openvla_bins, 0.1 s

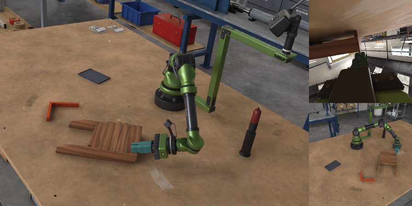R -72 166 1398, -99 8 14, -8 50 -86, 6. Camera 1696, 11 -85 -51

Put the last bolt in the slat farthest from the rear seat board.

128 128 128 128 128 128 0
